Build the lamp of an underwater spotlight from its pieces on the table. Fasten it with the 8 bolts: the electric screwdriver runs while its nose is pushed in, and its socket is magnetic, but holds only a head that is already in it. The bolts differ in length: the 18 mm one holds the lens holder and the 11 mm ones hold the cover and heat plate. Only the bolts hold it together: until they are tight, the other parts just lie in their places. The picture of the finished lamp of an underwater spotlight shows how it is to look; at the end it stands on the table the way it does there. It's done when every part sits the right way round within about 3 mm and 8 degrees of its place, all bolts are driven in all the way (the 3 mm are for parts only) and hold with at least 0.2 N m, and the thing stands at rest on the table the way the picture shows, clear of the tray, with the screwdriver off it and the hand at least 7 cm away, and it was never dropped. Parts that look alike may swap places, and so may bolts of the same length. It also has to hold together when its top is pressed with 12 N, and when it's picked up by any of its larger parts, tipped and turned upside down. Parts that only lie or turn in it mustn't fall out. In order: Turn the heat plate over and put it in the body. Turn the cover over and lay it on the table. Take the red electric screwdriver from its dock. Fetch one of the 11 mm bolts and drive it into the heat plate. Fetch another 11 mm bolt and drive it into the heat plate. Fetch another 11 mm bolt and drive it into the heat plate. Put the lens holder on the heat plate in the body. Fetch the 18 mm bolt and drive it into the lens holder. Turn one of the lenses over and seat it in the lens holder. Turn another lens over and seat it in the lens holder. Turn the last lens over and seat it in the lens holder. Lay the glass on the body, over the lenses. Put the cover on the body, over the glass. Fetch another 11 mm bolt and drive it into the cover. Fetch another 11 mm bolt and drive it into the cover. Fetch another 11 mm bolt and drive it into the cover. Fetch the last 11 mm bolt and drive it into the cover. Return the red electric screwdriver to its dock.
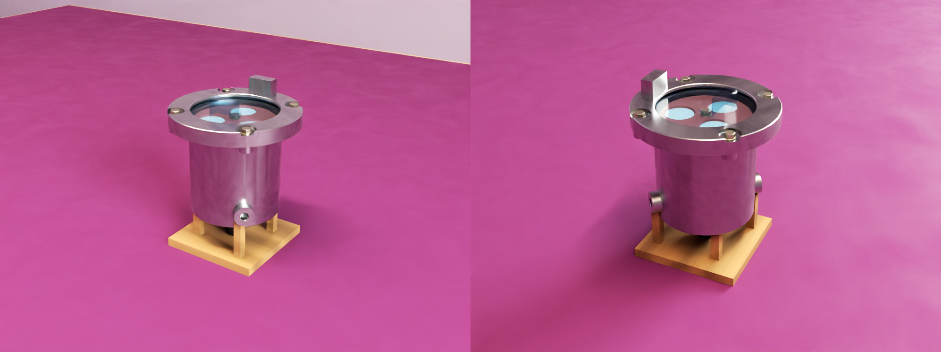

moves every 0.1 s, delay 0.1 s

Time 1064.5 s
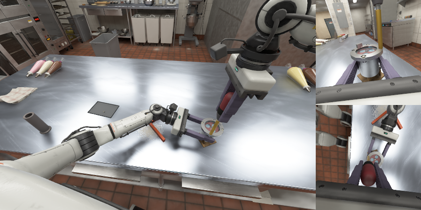C544 R550574316499600502515499599036e604521267 L559614325593517466466499406066e436592302 E518545

hold
R500505500
hold
R500506500
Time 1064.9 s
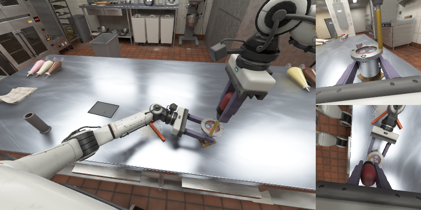C544 R550574316499600502515498599036e604521267 L559614325593517466466499406066e436592302 E518545

hold
R500505500
hold
R500505500
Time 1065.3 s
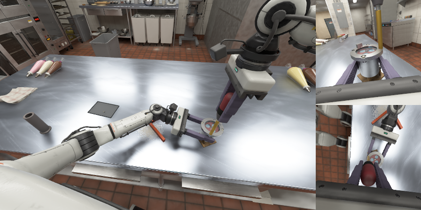C544 R550575316499600502515499599036e604521267 L559614325593517466466499406066e436592302 E518545

R500506500
hold
hold
hold
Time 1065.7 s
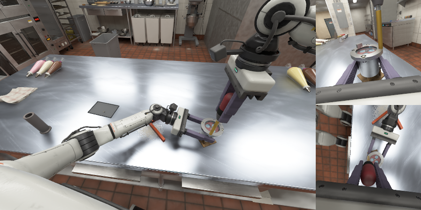C544 R550575316499600502515498599036e604521267 L559614325593517466466499406066e436592302 E518545

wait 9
R500505500
hold
hold
R500506500
hold
hold
hold
hold
R500505500
hold
R500506500
hold
hold
hold
hold
hold
hold
hold
hold
Re497542509
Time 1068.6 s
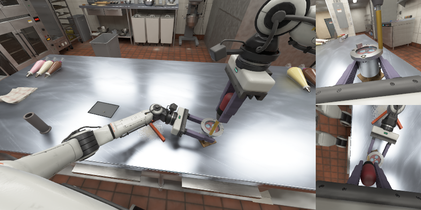C544 R550575316499600502515498599036e604521267 L559614325593517466466499406066e436592302 E518545

Le499500499
Re500515502
hold
hold
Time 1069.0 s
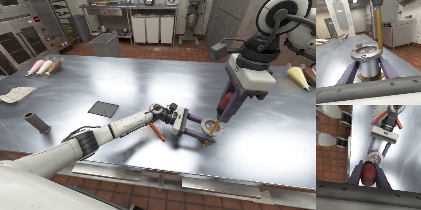C544 R550574316499600502515498599036e603529269 L559613325593517466466499406066e435592302 E518545

hold
hold
hold
R500505500
R500503500500498500500 L500502500
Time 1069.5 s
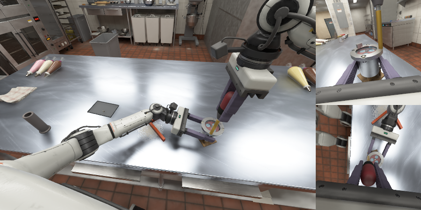C544 R550574316499600502515498599036e603529269 L559613325593517466466499406066e435592302 E518545

R500499501500496500500e500495499 L500505500
R500497501500496500500 L500507500
R500497501500497500500e501491498 L499510500
R500495500 L499511500
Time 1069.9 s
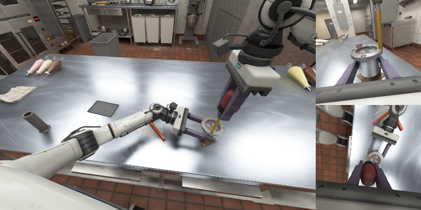C544 R550572316499600501511499599036e603527269 L559612325593516466466499406066e436592302 E518545

R501493500e501488497
R501494500
R500495501e500490498
hold
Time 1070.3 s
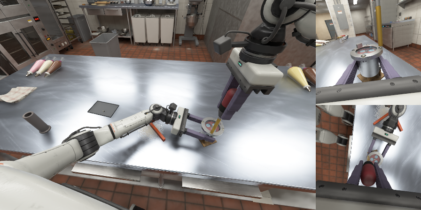C544 R550571316499600502510498600036e603524268 L559613325593515466466499406066e436593301 E518545

R501498501
hold
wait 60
L499510500501500502520
R500494500e499490498 L500506500
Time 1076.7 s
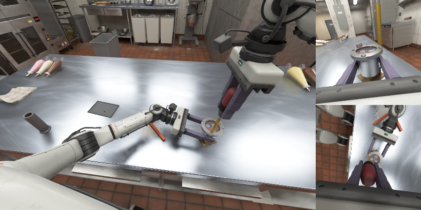C544 R550570316499600502510498600036e603522268 L559613325593515466466499406066e436593301 E518545

R499488501500501500500e497482497 L500502500
R493486506500504500500 L500500500
R487489511500508500500 L500498501
R481493517500513500500 L495498502
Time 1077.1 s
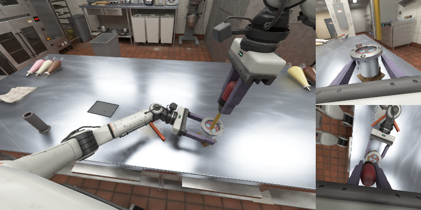C544 R548565318499600501514499599036e601517268 L559613325593516466466499406086e435592302 E518545

R478497522501516500500 L489497503
R477499523501517500500 L481496506
R477500522501516500500 L474496509
R482500518501513500500 L471495510
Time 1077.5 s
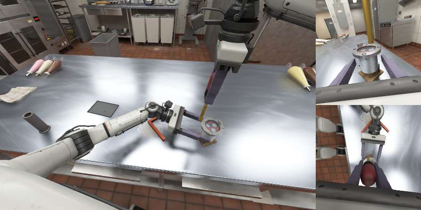C544 R538564327499600501538499593036e590514275 L553611327593517466466499406086e431592302 E518545

R487500512501509500500 L470496509500500500460
R493499506 L475497508500500501460
R498499502500501500500 L479499506500500502460
L475498508502500504500
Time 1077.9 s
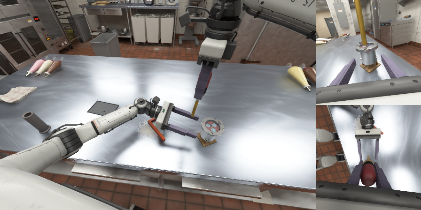C544 R533564332500600502548498588036e582514278 L541610331593518467466499406086e422590302 E518545

L466498511503500507460
L458498513503500508460
L454500514503501509467
L453501515504501511500
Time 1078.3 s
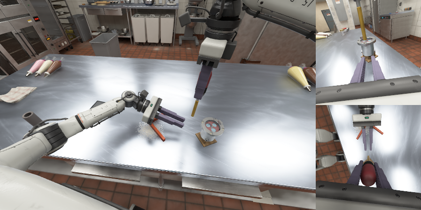C544 R533564332500600502548499588036e582514278 L525609336590529468467499406010e411584303 E518545

L453501515504501511500
L452502514504501512500
L452503515505500512500
L452503514505500513500
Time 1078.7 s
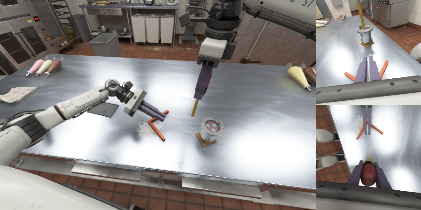C544 R533564332500600502548499588036e582514278 L503610343583547470466500406008e400575303 E518545

L452502514505501514500
L453503515505501515500
L452504516505501516500
L451505516505501516500
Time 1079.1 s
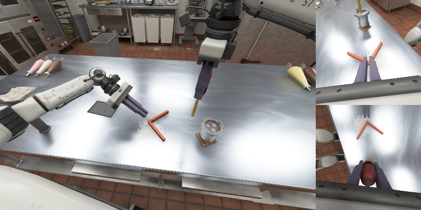C544 R533564332500600502548499588036e582514278 L482611350571566474466500406008e392566303 E518545

L450505516506501516500
L451506516506501518500
L452507516506501519500
L452508516507501519500
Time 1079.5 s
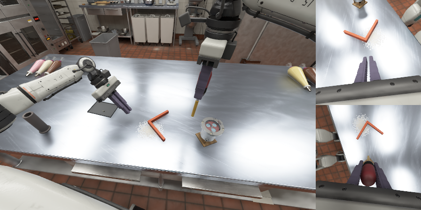C544 R533564332500600502548499588036e582514278 L460613357551584480465499406008e388559303 E518545

L451508516507500520500
L451508515507500520500
L453507515507501519500
L455507514506501518500
